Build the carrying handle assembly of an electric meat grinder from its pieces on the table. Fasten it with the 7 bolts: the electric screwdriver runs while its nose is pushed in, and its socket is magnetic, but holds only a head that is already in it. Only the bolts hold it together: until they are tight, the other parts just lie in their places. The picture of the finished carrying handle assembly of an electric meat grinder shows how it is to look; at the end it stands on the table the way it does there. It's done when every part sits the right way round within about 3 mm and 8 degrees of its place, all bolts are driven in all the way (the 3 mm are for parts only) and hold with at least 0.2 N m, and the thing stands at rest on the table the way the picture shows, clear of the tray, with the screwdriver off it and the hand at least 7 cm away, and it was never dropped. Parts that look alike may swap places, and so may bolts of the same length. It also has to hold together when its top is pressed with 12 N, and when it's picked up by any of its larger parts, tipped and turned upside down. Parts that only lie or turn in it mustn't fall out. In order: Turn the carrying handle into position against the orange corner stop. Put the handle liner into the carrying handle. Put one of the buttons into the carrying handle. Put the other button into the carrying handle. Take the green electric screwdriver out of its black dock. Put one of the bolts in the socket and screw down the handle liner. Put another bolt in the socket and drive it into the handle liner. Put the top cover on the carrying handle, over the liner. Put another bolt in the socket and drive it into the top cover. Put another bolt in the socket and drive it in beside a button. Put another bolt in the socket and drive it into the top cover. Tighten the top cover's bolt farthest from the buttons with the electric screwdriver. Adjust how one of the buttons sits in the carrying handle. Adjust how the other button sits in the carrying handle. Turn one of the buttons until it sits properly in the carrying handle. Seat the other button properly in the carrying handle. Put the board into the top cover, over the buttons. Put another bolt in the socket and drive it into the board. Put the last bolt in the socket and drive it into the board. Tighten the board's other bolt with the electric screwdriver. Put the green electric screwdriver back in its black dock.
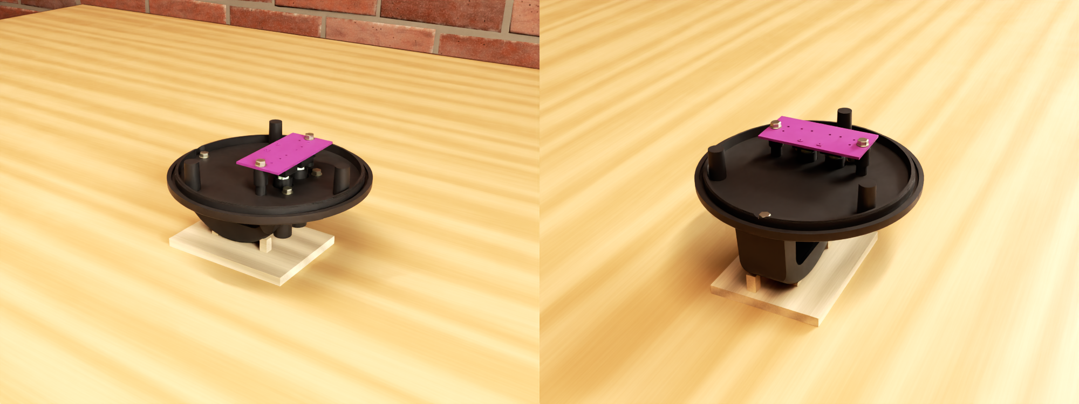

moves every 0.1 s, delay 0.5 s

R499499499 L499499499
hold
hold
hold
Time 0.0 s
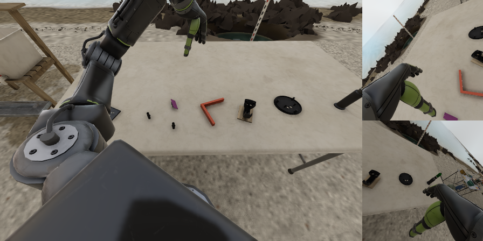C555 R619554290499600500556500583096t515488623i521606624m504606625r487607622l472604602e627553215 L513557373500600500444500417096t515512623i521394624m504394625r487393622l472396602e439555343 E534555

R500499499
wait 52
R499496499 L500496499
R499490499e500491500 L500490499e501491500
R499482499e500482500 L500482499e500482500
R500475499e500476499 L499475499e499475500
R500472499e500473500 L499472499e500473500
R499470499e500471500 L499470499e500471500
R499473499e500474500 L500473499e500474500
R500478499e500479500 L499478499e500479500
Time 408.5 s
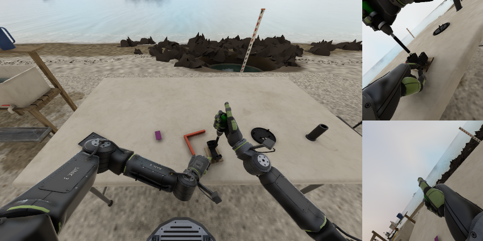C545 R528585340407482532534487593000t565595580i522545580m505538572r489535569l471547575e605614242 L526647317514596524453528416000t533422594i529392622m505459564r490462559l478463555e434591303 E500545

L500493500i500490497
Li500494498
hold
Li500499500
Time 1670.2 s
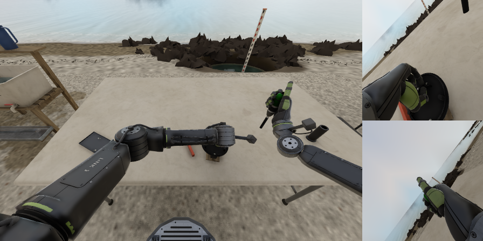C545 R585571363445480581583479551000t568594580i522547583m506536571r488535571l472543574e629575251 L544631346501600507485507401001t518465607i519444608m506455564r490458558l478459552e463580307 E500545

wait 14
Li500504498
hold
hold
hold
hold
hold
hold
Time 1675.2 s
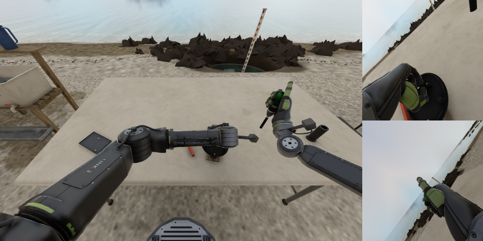C545 R585571363445480581583479551000t568594580i522547583m506536571r488535571l472543574e629575251 L544631345500600507493507400001t518465607i518444609m506455564r490458558l478459552e465580306 E500545

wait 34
L499499499500499499500
L499499499500498499500
L498498499500497500500
L499498499500497500500
L499499499500497500500
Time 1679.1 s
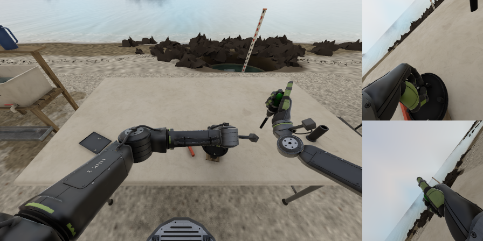C545 R585571363445480581583479551000t568594580i522547583m506536571r488535571l472543574e629575251 L544631345500600507493507400001t518465607i518444609m506455564r490458558l478459552e465580306 E500545

L499499499500497500500
L499498499500497500500
L499498498501497500500
hold
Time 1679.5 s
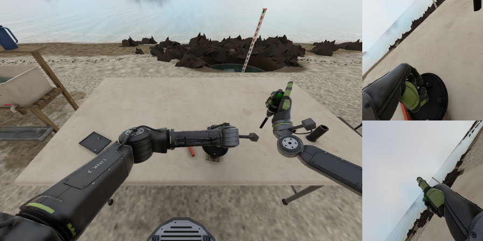C545 R585571363445480581583479551000t568594580i522547583m506536571r488535571l472543574e629575251 L544631345500600506497506400001t518465607i518444609m506455564r490458558l478459552e466580306 E500545

L499499499500499500500
L499499499
hold
hold
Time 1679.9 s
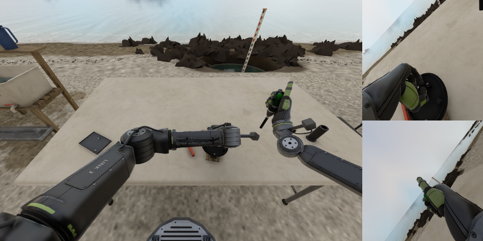C545 R585571363445480581583479551000t568594580i522547583m506536571r488535571l472543574e629575251 L544631345500600507502507400001t518465607i518444609m506455564r490458558l478459552e467580305 E500545

hold
hold
hold
hold
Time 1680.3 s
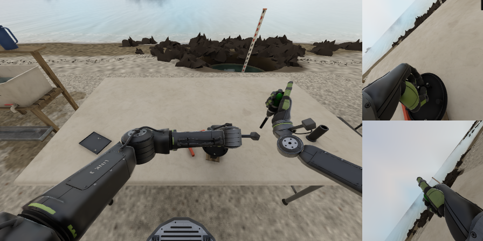C545 R585571363445480581583479551000t568594580i522547583m506536571r488535571l472543574e629575251 L544631345500600507502507400001t518465607i518444609m506455564r490458558l478459552e468581305 E500545

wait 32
L499498500
hold
L499498501
hold
L499499500t499496497
hold
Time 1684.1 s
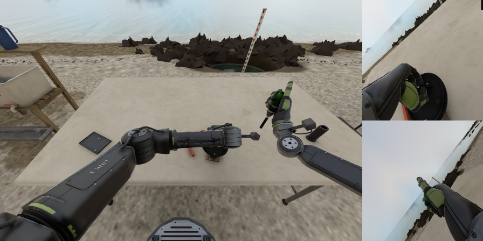C545 R585571363445480581583479551000t568594580i522547583m506536571r488535571l472543574e629575251 L544631345500600507502507400001t518465607i518444609m506455564r490458558l478459552e468581305 E500545

hold
hold
hold
hold
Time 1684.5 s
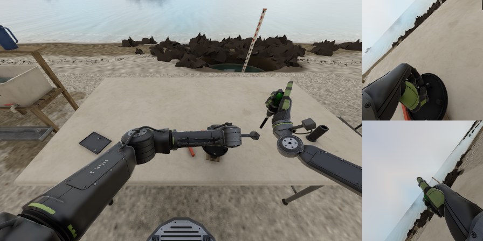C545 R585571363445480581583479551000t568594580i522547583m506536571r488535571l472543574e629575251 L544631346500600507502507400001t518465606i518444609m506455564r490458558l478459552e468580305 E500545

Lt501496498
hold
hold
hold
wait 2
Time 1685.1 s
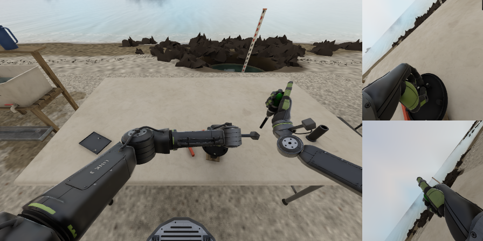C545 R585571363445480581583479551000t568594580i522547583m506536571r488535571l472543574e629575251 L544631346500600507502507400001t517465606i518444609m506455564r490458558l478459552e468580305 E500545

hold
hold
hold
hold
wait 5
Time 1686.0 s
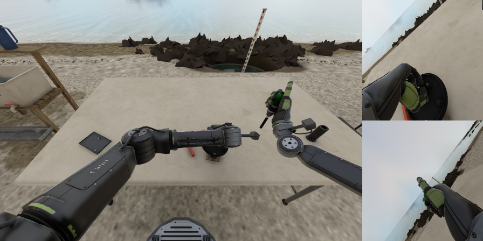C545 R585571363445480581583479551000t568594580i522547583m506536571r488535571l472543574e629575251 L544631346500600507502507400001t517465606i518444609m506455564r490458558l478459552e468580305 E500545

hold
hold
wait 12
Li501505497
hold
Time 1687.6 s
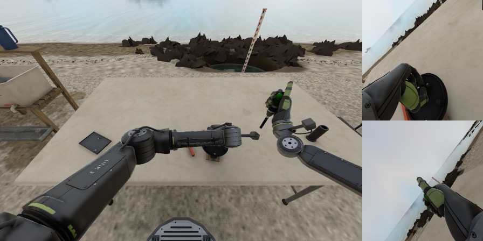C545 R585571363445480581583479551000t568594580i522547583m506536571r488535571l472543574e629575251 L544631346500600507502507400001t517465606i518444609m506455564r490458558l478459552e468580305 E500545

hold
hold
Lt500496499
L499499498
hold
L498499498i501504497
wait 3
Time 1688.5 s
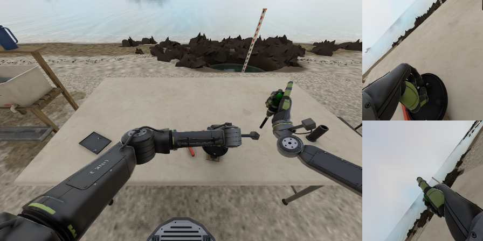C545 R585571363445480581583479551000t568594580i522547583m506536571r488535571l472543574e629575251 L544631346500600507502507400001t517466607i519444608m506455564r490458558l478459552e468580305 E500545

hold
hold
hold
hold
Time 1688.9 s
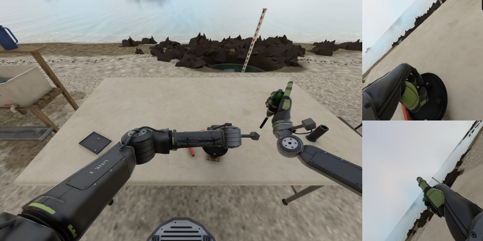C545 R585571363445480581583479551000t568594580i522547583m506536571r488535571l472543574e629575251 L544631346500600507502507400001t517465607i519444608m506455564r490458558l478459552e468581305 E500545

hold
Lt501496498
hold
hold
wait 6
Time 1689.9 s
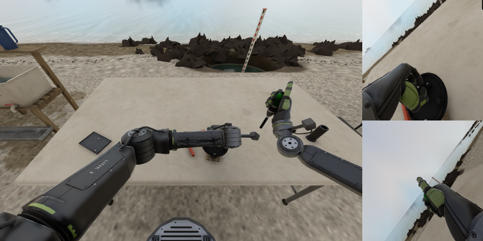C545 R585571363445480581583479551000t568594580i522547583m506536571r488535571l472543574e629575251 L544631346500600507502507400001t518465607i519444608m506455564r490458558l478459552e468581305 E500545

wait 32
L499498499500499500500
L499498498500498500500
L499498498500497500500
L499499499500497500500i501504498
L500499499500497500500
L500499498501497500500
hold
L499499499500498500500
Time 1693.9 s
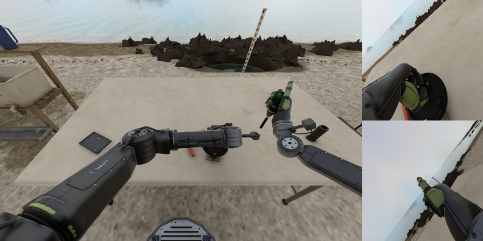C545 R585571363445480581583479551000t568594580i522547583m506536571r488535571l472543574e629575251 L544631345499600506505506400001t518465607i519444608m506455564r490458558l478459552e468581305 E500545

L498499499500497500500
L498498499500497500500
L499498499
hold
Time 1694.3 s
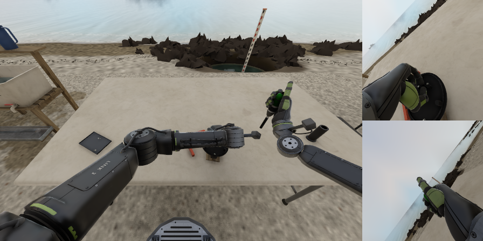C545 R585571363445480581583479551000t568594580i522547583m506536571r488535571l472543574e629575251 L544631345499600507509507401001t518465607i519444608m506455564r490458558l478459552e470581304 E500545

hold
hold
hold
hold
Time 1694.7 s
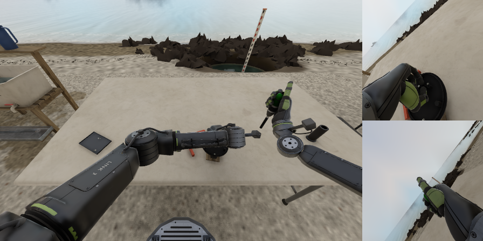C545 R585571363445480581583479551000t568594580i522547583m506536571r488535571l472543574e629575251 L544631345499600507512507401001t518465607i519444608m506455564r490458558l478459552e471581304 E500545

hold
hold
hold
hold
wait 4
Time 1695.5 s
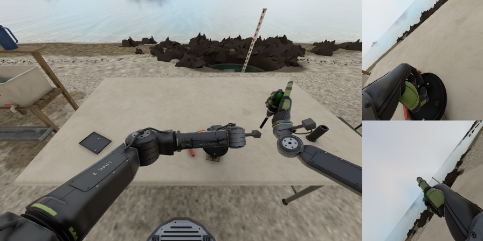C545 R585571363445480581583479551000t568594580i522547583m506536571r488535571l472543574e629575251 L544631345499600507512507401001t518465607i519444608m506455564r490458558l478459552e471581304 E500545

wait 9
Lt501496498
hold
hold
hold
hold
hold
hold
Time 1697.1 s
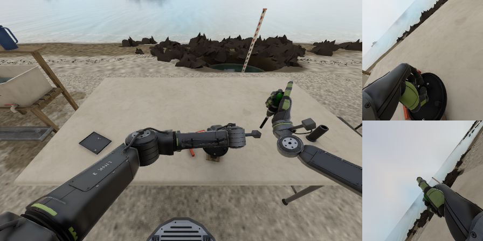C545 R585571363445480581583479551000t568594580i522547583m506536571r488535571l472543574e629575251 L544631345499600507512507401001t518465607i519444608m506455564r490458558l478459552e471581304 E500545

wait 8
L499499499500498499500
L499499499500497499500
L499499499500497500500
hold
L499499499500497500500
L498499499500497500500
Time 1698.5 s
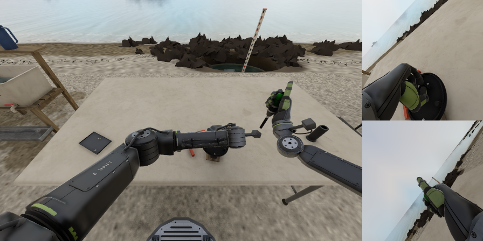C545 R585571363445480581583479551000t568594580i522547583m506536571r488535571l472543574e629575251 L544631345499600507514507401001t518465607i519444608m506455564r490458558l478459552e471581304 E500545

L499498499500497500500
L499498499500497500500
L499499499500497500500
L499499498501498500500
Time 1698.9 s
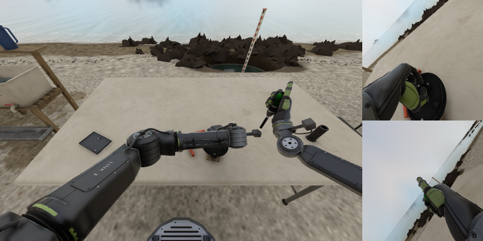C545 R585571363445480581583479551000t568594580i522547583m506536571r488535571l472543574e629575251 L544631345499600506517507402001t518465607i519444608m506455564r490458558l478459552e472581303 E500545

hold
L499499499500499500500
hold
hold
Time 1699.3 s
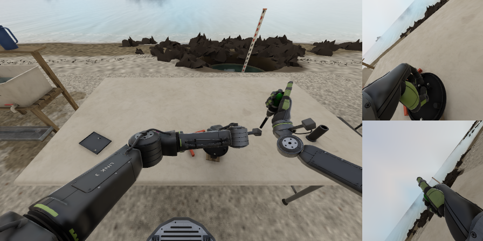C545 R585571363445480581583479551000t568594580i522547583m506536571r488535571l472543574e629575251 L544631345498600506522506403001t518465606i519444608m506455564r490458558l478459552e474581303 E500545

hold
hold
hold
hold
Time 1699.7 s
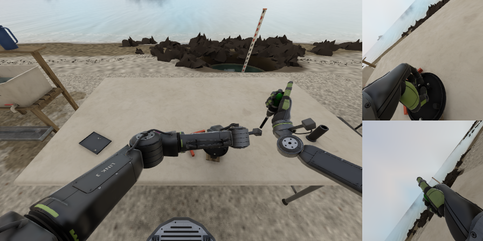C545 R585571363445480581583479551000t568594580i522547583m506536571r488535571l472543574e629575251 L544631345498600506523507403001t518465606i519444608m506455564r490458558l478459552e474581302 E500545

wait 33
L499498500
hold
L499498500
L499499500
hold
hold
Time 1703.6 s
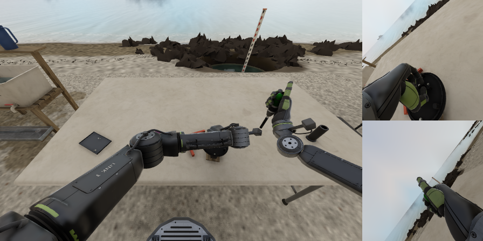C545 R585571363445480581583479551000t568594580i522547583m506536571r488535571l472543574e629575251 L544631345498600506523507403001t518465606i519444608m506455564r490458558l478459552e474581302 E500545

hold
hold
hold
hold
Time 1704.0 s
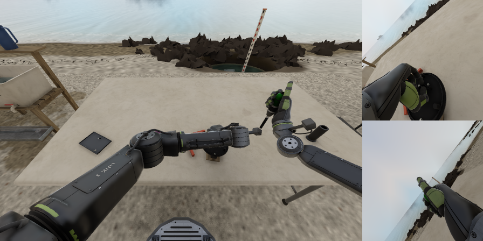C545 R585571363445480581583479551000t568594580i522547583m506536571r488535571l472543574e629575251 L544631346498600506523507403001t518465606i519444609m506455564r490458558l478459552e474581302 E500545

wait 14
Li500505497
hold
hold
Lt499498499r499499499
Li500501500
hold
Lt500498500i500502500
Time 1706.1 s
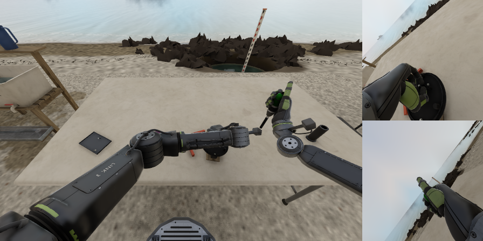C545 R585571363445480581583479551000t568594580i522547583m506536571r488535571l472543574e628575251 L544631346498600506523507403000t518464606i519446607m506455564r490458558l478459552e474581302 E500545

hold
hold
Lt500498499i500502499
Li500503499
hold
Lt500498499
Lt500497499
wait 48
L499496499
L499494499
L499492499
L499492499
hold
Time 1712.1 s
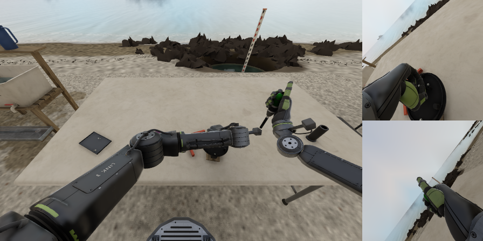C545 R585571363445480581583479551000t568594580i522547583m506536571r488535571l472543574e629575251 L544631346498600506523507403000t518461605i519449607m506455564r490458557l478459552e474581302 E500545

hold
hold
hold
hold
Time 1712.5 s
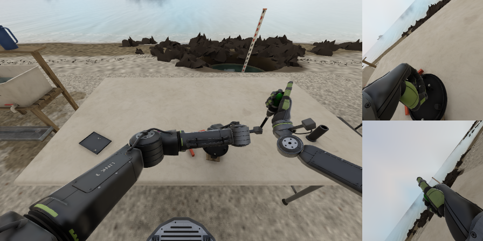C545 R585571363445480581583479551000t568594580i522547583m506536571r488535571l472543574e629575251 L544629346498600506523507403000t518461605i519449607m506455564r490458557l478459552e474580303 E500545

L499498499
Lt500499500i500500499m500500502r500500502l501500501
Lt500504501i499494500m500499504r501503504l501502505
Lt500507502i499490501m500501505r500501504l500501503
Lt500507501i499491501r500501503l500501505
Lt500504500m500500503r500500502l500501504
Lm500500502r500500502
Lm500500505r500500502
Lm500501504r500500502
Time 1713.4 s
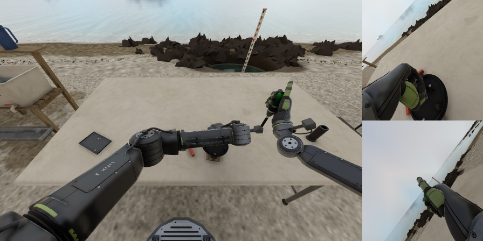C545 R585571363445480581583479551000t568594580i522547583m506536571r488535571l472543574e629575251 L544628346498600506523507403000t518462606i519446607m507455567r490459560l479460555e474580303 E500545

Lm500500502r500500502
Lr500500502
hold
hold
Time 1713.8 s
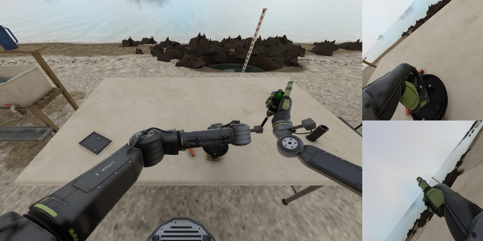C545 R585571363445480581583479551000t568594580i522547583m506536571r488535571l472543574e629575251 L544628346498600506523507403005t518467606i518438608m507456571r490459563l478461559e474580303 E500545

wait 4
L499499499500503500500
L499499499500509500500
L499499499500517500500
L499498499500524499500
L499498499500527499500
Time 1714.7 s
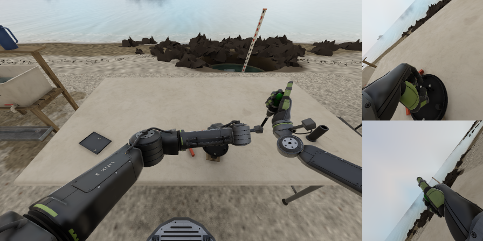C545 R585571363445480581583479551000t568594580i522547583m506536571r488535571l472543574e629575251 L544628346498600506523507403005t518468606i518438608m507456574r490460566l479461560e474580303 E500545

L500498499500528500500e474496509
L500499498500528500500
L499499499500528499500
L499498499500528499500
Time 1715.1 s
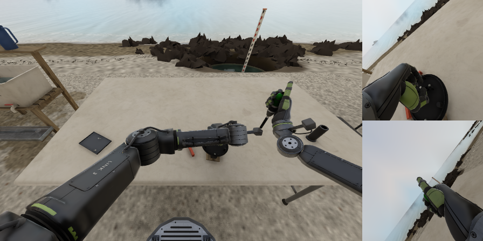C545 R585571363445480581583479551000t568594580i522547583m506536571r488535571l472543574e628575251 L544628346499600506505507400005t518468606i518438608m507456574r490460566l479461560e467580305 E500545

L499498499500528499500e482492504
L500499499500528499500
L500499500500528500500
L499500500499525500500
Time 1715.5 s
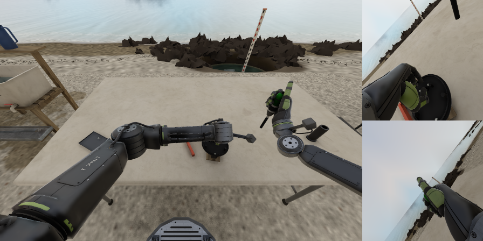C545 R585571363445480581583479551000t568594580i522547583m506536571r488535571l472543574e629575251 L544628346502600506464506407005t518468606i518438608m507456574r490460566l479461560e456579309 E500545

L499500499500518499500
L499503499500511499500
L499506499
L499506499
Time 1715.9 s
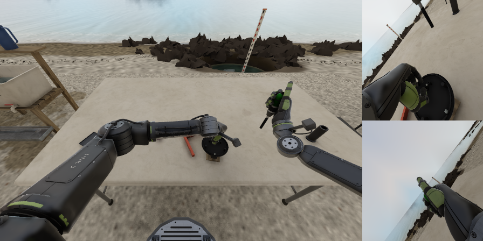C545 R585572363445480581583478551000t568594580i522547583m506536571r488535571l472543574e629575251 L545629345505600505429507430005t518468606i518438608m507456574r490460566l479461560e449576310 E500545

L499505498
L499503499
hold
hold
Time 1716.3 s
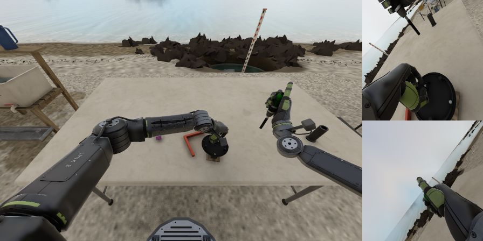C545 R585572363445480581583479551000t568594580i522547583m506536571r488535571l472543574e629575251 L545630346506600503415507448005t518468606i518438608m507456574r490460566l479461560e448576310 E500545

hold
hold
hold
hold
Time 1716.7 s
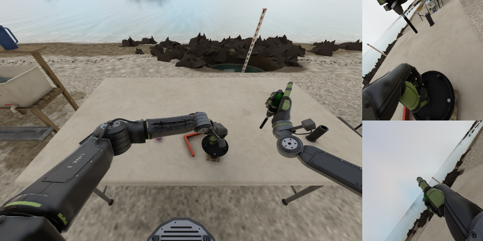C545 R585572363445480581583479551000t568594580i522547583m506536571r488535571l472543574e629575251 L545632346506600503415507448005t518468606i518438608m507456574r490460566l479461560e448577310 E500545

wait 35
L499498498
L498498497
L498499498
L499501499
hold
L499501499
L499501499
L499501499
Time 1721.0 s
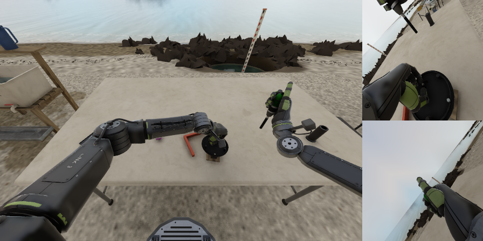C545 R585572363445480581583479551000t568594580i522547583m506536571r488535571l472543574e629575251 L545632345506600503415507448005t518468606i518438608m507456574r490460566l479461560e448577310 E500545

hold
hold
hold
hold
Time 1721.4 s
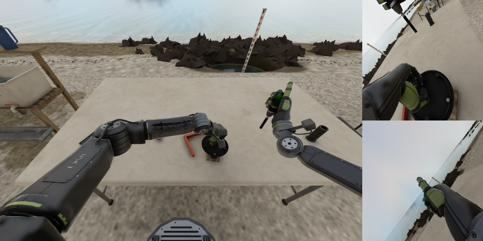C545 R585572363445480581583479551000t568594580i522547583m506536571r488535571l472543574e629575251 L545633345506600503415507448005t518468606i518438608m507456574r490460566l479461560e448578310 E500545

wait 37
L499499499
hold
L499500499
hold
hold
hold
hold
hold
hold
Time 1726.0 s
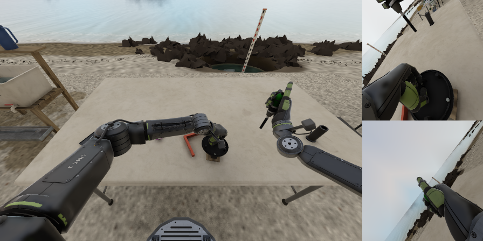C545 R585572363445480581583479551000t568594580i522547583m506536571r488535571l472543574e629575251 L545634345506600503415507448005t518468606i518438608m507456574r490460566l479461560e448578309 E500545

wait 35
Lt500495500i500505500
hold
Li501505500
Lt500503500i501505500
Lt500501499i500502499
Lt500498497i500503497m500500497r500500497l500499498
Lt500497498l501500497
Lt501496499i501504498m500500497r500500497l501499497
